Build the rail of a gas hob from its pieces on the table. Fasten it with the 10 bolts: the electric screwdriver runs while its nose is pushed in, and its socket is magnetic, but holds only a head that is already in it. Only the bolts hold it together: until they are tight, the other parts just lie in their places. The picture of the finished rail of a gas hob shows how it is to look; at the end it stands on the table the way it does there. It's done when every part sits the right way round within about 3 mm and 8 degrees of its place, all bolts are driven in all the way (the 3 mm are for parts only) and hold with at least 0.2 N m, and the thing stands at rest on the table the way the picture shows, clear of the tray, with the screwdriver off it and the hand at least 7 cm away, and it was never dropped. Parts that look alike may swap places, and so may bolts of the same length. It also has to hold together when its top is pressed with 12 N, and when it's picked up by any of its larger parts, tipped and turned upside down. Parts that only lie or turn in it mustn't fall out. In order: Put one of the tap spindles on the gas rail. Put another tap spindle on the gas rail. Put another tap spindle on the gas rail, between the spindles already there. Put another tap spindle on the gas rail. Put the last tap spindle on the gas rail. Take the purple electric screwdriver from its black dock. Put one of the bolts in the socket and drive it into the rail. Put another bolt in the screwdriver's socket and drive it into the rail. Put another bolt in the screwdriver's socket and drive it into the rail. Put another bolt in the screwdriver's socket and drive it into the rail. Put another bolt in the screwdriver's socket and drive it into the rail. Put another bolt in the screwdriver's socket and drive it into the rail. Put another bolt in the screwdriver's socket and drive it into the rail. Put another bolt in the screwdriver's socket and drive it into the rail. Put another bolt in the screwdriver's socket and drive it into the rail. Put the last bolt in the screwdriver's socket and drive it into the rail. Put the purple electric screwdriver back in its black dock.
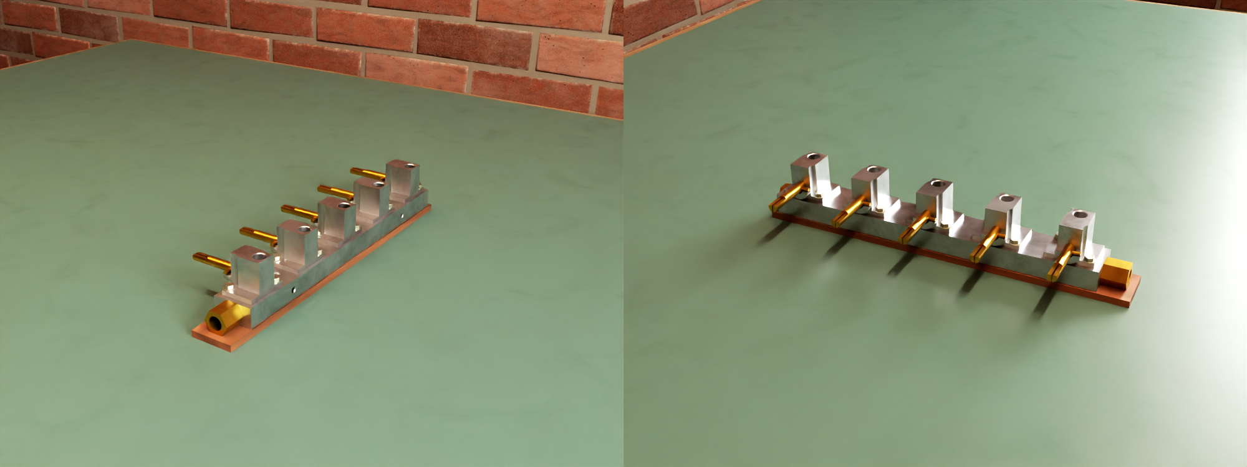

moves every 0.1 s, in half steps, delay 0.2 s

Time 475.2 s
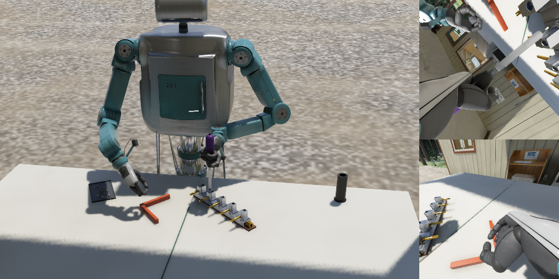C526 R435751662560577523511520403002t518535606i518560608m506544574e386710746 L504719659546503411588511546000t535436603i520463568m505463567e567706745

hold
hold
hold
hold
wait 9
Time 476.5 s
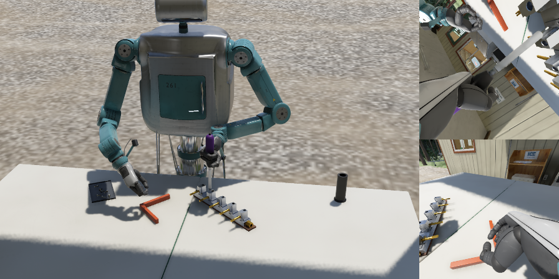C526 R435751662560577523511520403002t518535606i518560608m506544574e386710746 L504719659546503411588511546000t535436603i520463568m505463567e567706745

hold
hold
hold
hold
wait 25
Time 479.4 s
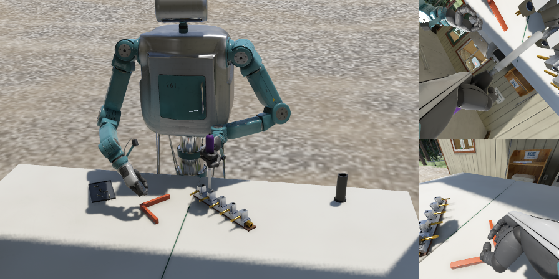C526 R435751662560577523511520403002t518535606i518560608m506544574e386710746 L504719659546503411588511546000t535436603i520463568m505463567e567706745

hold
Lm499490490
hold
hold
hold
Lm501490491
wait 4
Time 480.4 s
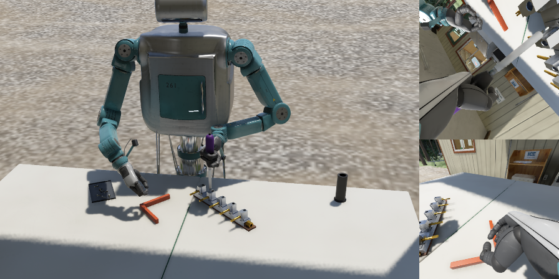C526 R435751662560577523511520403002t518535606i518560608m506544574e386710746 L504719659546503411588511546000t535436603i520463568m505463567e567706745

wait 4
L502502499
L503506498
L505508497
L502508496
L502508496
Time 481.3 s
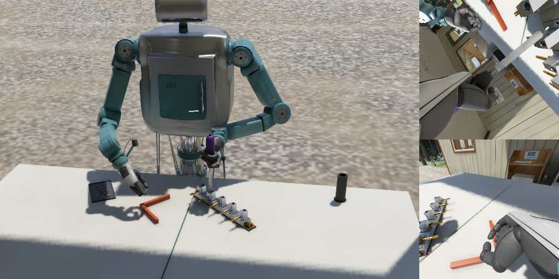C526 R435751662560577523511520403002t518535606i518560608m506544574e386710746 L504720659546503411588511546000t535436603i520463568m505463567e567706745

L501506497
L502506499
L500506500
L500506500
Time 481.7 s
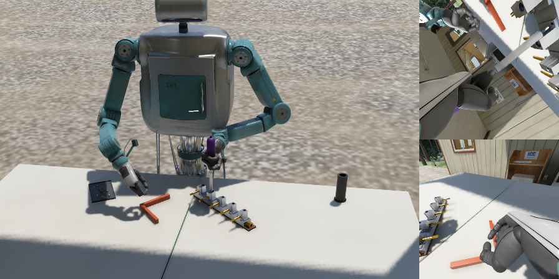C526 R435751662560577523511520403002t518535606i518560608m506544574e386710746 L505722658546503411588511546000t535436603i520463568m505463567e567706745

L500504500
L500502500
L500502500
L500502500
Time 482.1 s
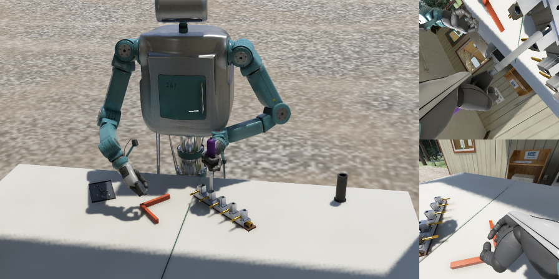C526 R435751662560577523511520403002t518535606i518560608m506544574e386710746 L505723658546503411588511546000t535436603i520463568m505463567e567707745

L500502500
L501502502502500499500
L498504501
L498506501
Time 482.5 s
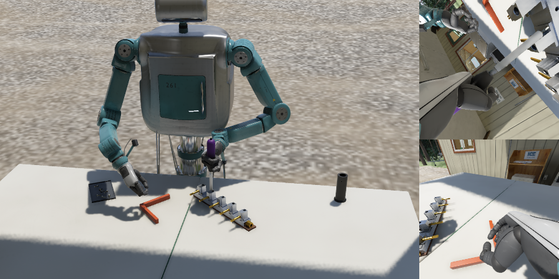C526 R435751662560577523511520403002t518535606i518560608m506544574e386710746 L505724658546503411588511546000t535436603i520463568m505463567e567707745

L500506500
L500506500
L500506500
L500504500
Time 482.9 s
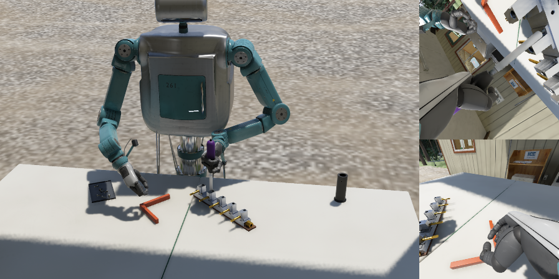C526 R435751662560577523511520403002t518535606i518560608m506544574e386710746 L505725658546503411588510546000t535436603i520463568m505463567e566707745

L500504500
L500498500
hold
hold
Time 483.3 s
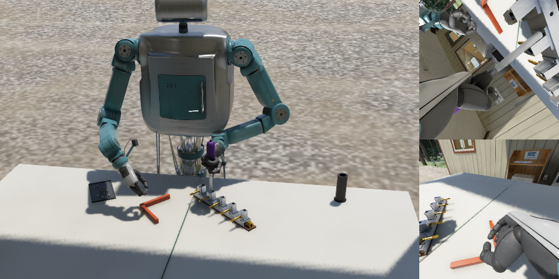C526 R435751662560577523511520403002t518535606i518560608m506544574e386710746 L505726658546504411588510546000t535436603i520463568m505463567e566707745

hold
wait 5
L500500500i501492489
R491500505504506502500 L500502500
R482502513509512507500 L500504500500502500500
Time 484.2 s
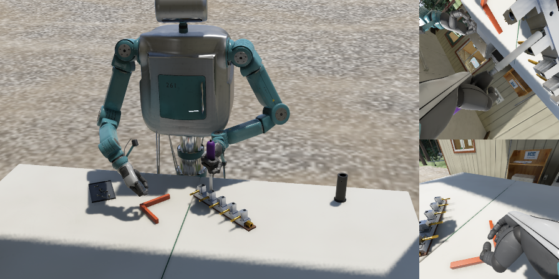C526 R435751662560577523511520403002t518535606i518560608m506544574e386710746 L505726658546503411588510546000t535436603i520463568m505463567e566707745

R469504523517522513500 L500506500499502498500
R458508532525532518500 L501508502
R449508535527538522500 L501510502499500498500
R445510537526542524500 L501512502
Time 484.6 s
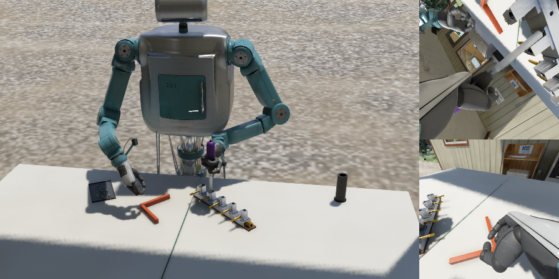C526 R432751664558578523501527404002t518535606i518560608m506544574e385710748 L504726658546503411588511546000t535436603i520463568m505463567e566707745

R442510539524546525500 L501512502
R443508541522546526500 Li502492490
R443506541521546527500 L500508500
R444506540517548529500
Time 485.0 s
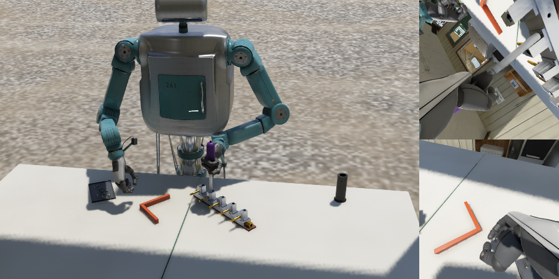C526 R420753672551583520467541415002t518535606i518560608m506544574e383711755 L505727658546503411588511546000t535436603i520463568m505463566e566707745

R446508539513548530500 L500508500
R446508539510548529500
R446508539508546530500 L501510502
R449508539508546533500
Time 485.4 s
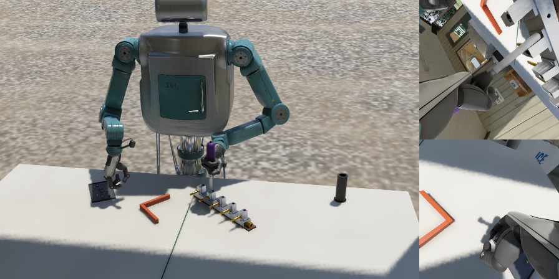C526 R407755681540591515432540439002t518535606i518560608m506544574e385712760 L504727658546503411588511546000t535436603i520463568m505463567e566707745

R449510539504546535500
R447512540500546535500
R447510540497542534500
R451506536496538533500 L501510502
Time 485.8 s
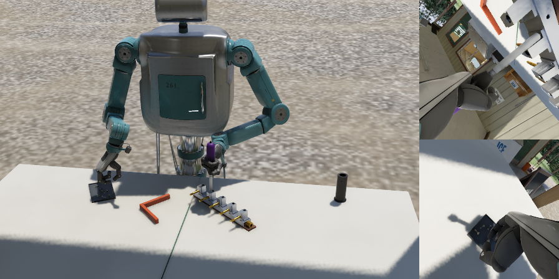C526 R394757689522597507408523469002t518535606i518560608m506544574e388713765 L504727658546503411588511546000t535436603i520463568m505463566e566707745

R462504527497530527500
R475504517498520517500
R489504509499508510500e497498502
R497502502500502504500 L503508501
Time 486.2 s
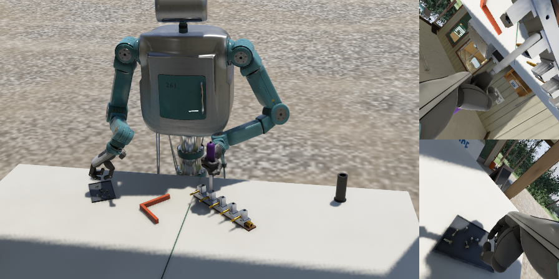C526 R383758697501600501400501497002t518535606i518560608m506544574e390714768 L504727658546503411588511546000t535436603i520463568m505463566e566707745

R500500500 L502510499
hold
Lm501490491
L501510502
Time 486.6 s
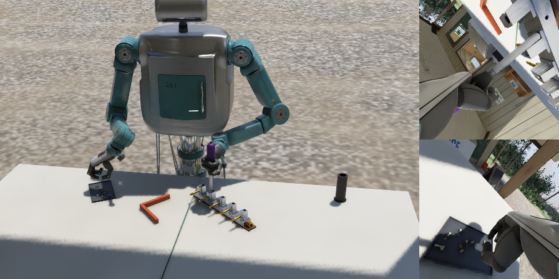C526 R381759698496600501400496501002t518535606i518560608m506544574e390713769 L505728658546503411588511546000t535436603i520463568m505463567e566707745

hold
hold
L501510502
hold
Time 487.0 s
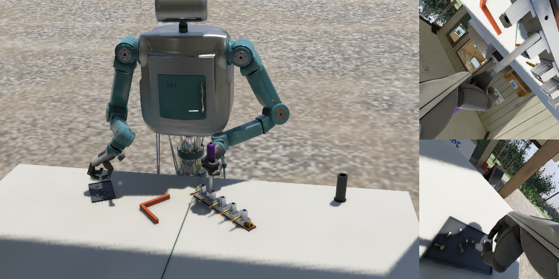C526 R381759698496600501400496501002t518535606i518560608m506544574e390713769 L505728658546503411588511546000t535436603i520463568m506463567e566707745

hold
hold
Lm500490491
hold
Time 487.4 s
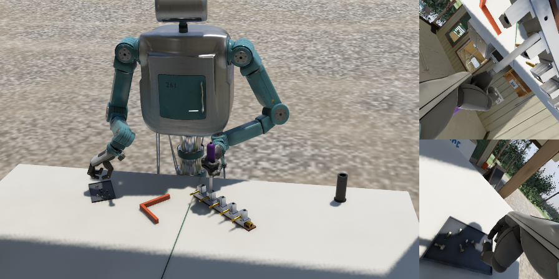C526 R381759698496600501400496501002t518535606i518560608m506544574e390713769 L505728658546503411588511546000t535436603i520463568m506463567e565707745

hold
hold
hold
hold
hold
Li501492490
hold
hold
hold
hold
hold
hold
hold
hold
hold
hold
hold
hold
hold
hold
hold
Li502492490
hold
hold
hold
hold
hold
hold
hold
hold
hold
hold
hold
hold
hold
hold
hold
hold
hold
hold
hold
Li501492490
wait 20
Lm501490490
hold
Li502492490
hold
hold
hold
Lm500490490
hold
hold
hold
hold
hold
hold
hold
Lm500490491
hold
hold
hold
hold
hold
hold
hold
hold
hold
R499504498 L501508502
R500514496 L501504502
R500528493499500498500 L501498502501500497500
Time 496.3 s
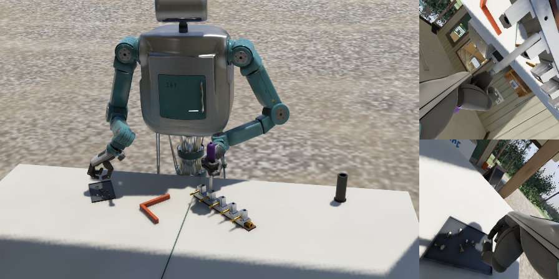C526 R381759698496600501400496501002t518535606i518560608m506544574e390713769 L505728658546503411588511546000t535436603i520463568m505463567e566707745

R499538491 L502492499i501492489
R499540494 L502490499
R499530494 L500486500
R500518496 L501484502500500500500
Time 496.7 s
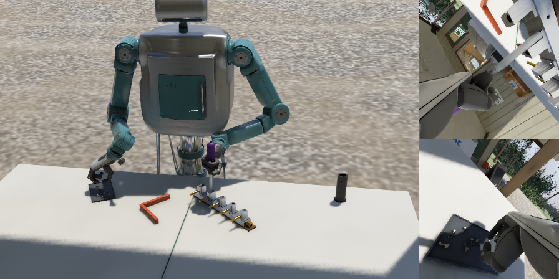C526 R381764696497600501400497501002t518535606i518560608m506544574e391714768 L505727658546504411588510546000t535436603i520463568m505463567e566707745

R500510496
R500506496 Lm501490491
R499504498
hold
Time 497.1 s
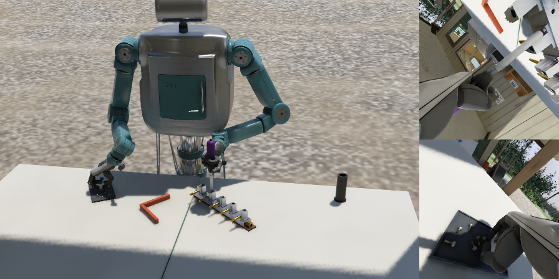C526 R381769695497600500400497501002t518535606i518560608m506544574e392714767 L505725658546503411588510546000t535436603i520463568m505463567e567707745

hold
hold
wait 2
R500504500
R500510500
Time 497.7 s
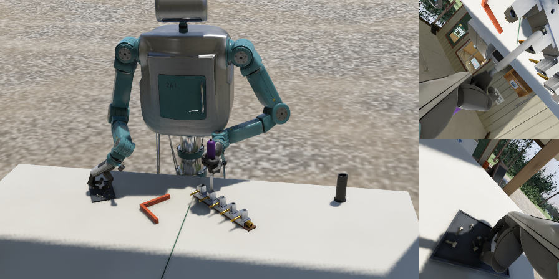C526 R381769695497600500400497501002t518535606i518560608m506544574e392714767 L505725658546503411588510546000t535436603i520463568m506463567e567707745

Li501492490
Lm500490490
hold
R500502500
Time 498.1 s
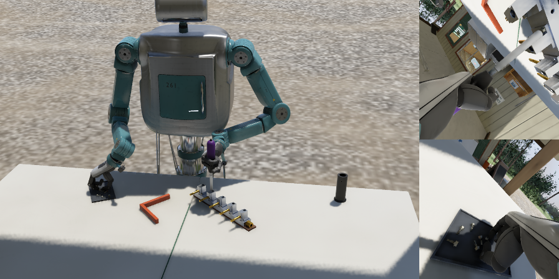C526 R381770695497600500400497501001t518535606i518560608m506544574e393714767 L505725658546503411588510546000t535436603i520463568m506463566e567707745

R500504500
hold
hold
Rt500502499i500497499m500500499 Lm500490491
Rt501505498i501495498m500500497
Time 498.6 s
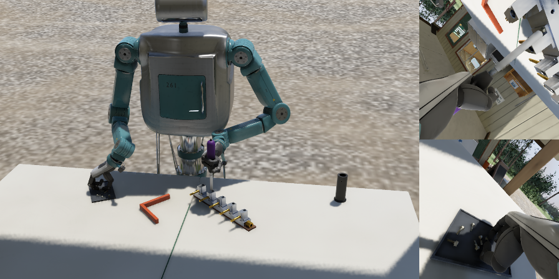C526 R381771695497600500400497501001t518535606i518559608m506544574e393714766 L505725658546503411588510546000t535436603i520463568m506463566e567707745

Ri501495498
Rt501504499m500500497
Ri500498499m500500497
R500502500t500502499m500500497 Li502492490
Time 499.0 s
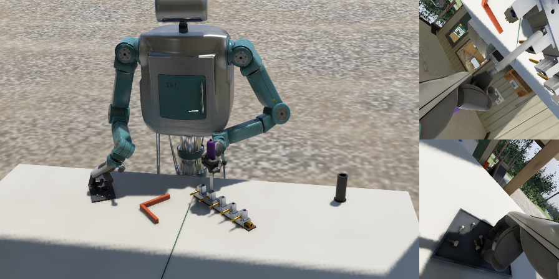C526 R381771695497600500400497501000t518539604i519555606m507544571e393714766 L505725658546503411588510546000t535436603i520463568m505463567e567707745

Rt500503499i501497499m500500497
Rm500500497
R500504500m500500497
Rt500503499m500500497
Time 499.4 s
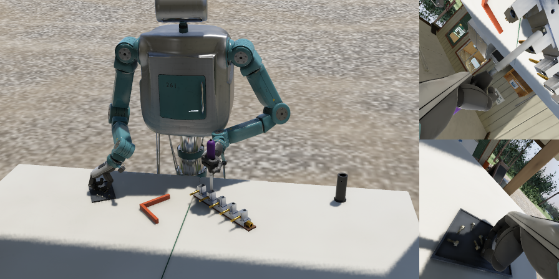C526 R381771695497600500400497501000t518540604i519555606m507544568e393714766 L505725658546503411588510546000t535436603i520463568m505463567e567707745

Rm500500497
Rm500501498
hold
R500502500m500501499
hold
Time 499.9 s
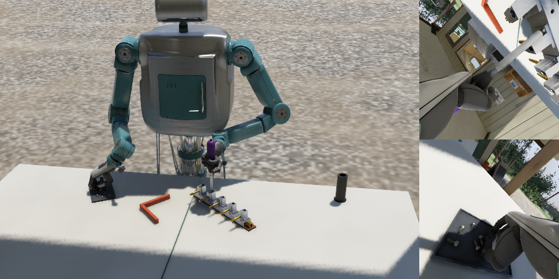C526 R381771695497600500400497501000t518540604i520555606m507544564e393714766 L505725658546503411588510546000t535436603i520463568m505463567e567707745

Ri500497499
hold
hold
hold
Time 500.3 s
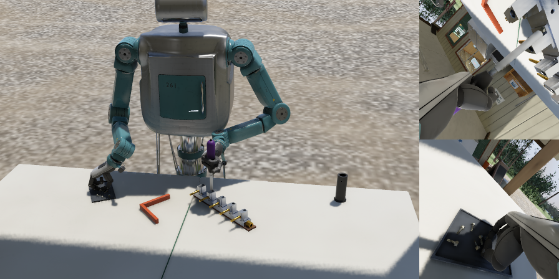C526 R381771695497600500400497501000t518540605i520555606m507545563e393714766 L505725658546503411588510546000t535436603i520463568m505463567e567707745

Li501492490
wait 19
Li501492489
hold
hold
hold
hold
hold
hold
hold
hold
hold
hold
hold
hold
hold
hold
hold
Li502492490m500490490
hold
hold
hold
L498496501
R501498502 L498486501
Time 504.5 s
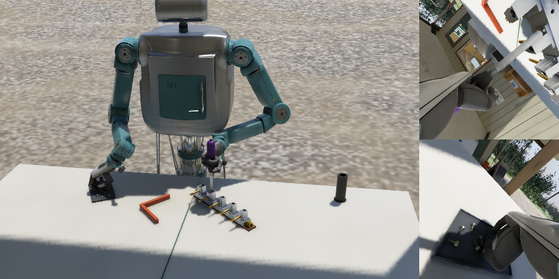C526 R381771695497600500400497501000t518540605i519555606m507545563e393714766 L505725658546503411588510546000t535436603i520463568m505463566e567707745

R501490502 L497476499502500503500
R499480503t500504499i500496499 L492468498502500508500
R503470498501498497500 L482472492505498516500
R515462489499490491500 L469488483508498530500
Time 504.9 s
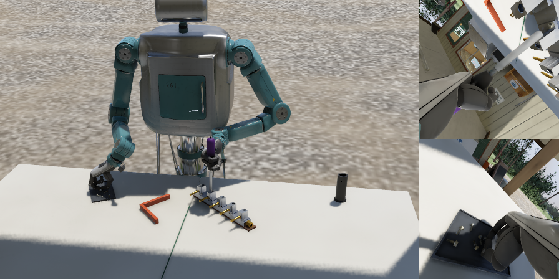C526 R381769695497600500400497501000t518540605i519555606m507545563e393714767 L504721658546504411588511546000t535436603i520463568m505463566e567706745

R527464479500480484500t501504498i501496498 L459508478513498541500i501492490
R542476473499470475500i501495498 L453524475516498546500
R554486466498462469500 L452532473515498549500
R560488460497456467500 L453532472514496552500
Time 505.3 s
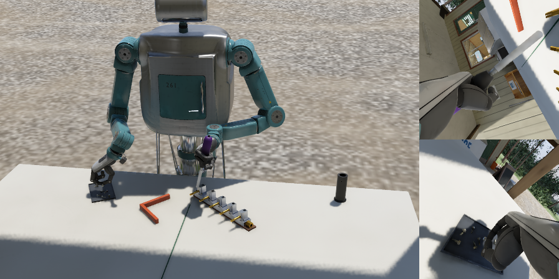C526 R386762692506600500401506490000t518541605i519554607m507545563e391714767 L497721654544521413583528549000t535436603i520463568m505463566e561709744

R563488458494452466500e480494486 L455532471514496552500
R563488458491452468500 L455534471514496552500
R563488458489454469500 L455534471516496551500e454510481
R566490454487454470500 L457530474515494549500
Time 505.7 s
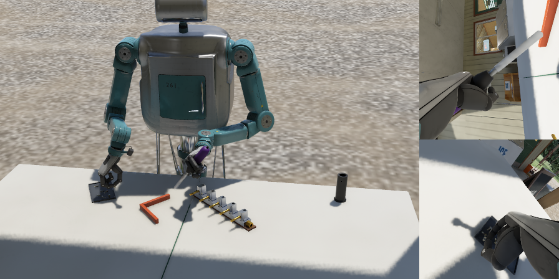C526 R400760684529596503413528458000t518540606i519554607m507545563e389713765 L487729648535544417566551555000t535436603i520463568m505463566e549714742

R568492453483452471500 L466522478511494542500
R568492453481452472500 L477514485506498526500
R566492454478452474500 L489508493505500513500
R561492455476456475500 L494504497504500507500
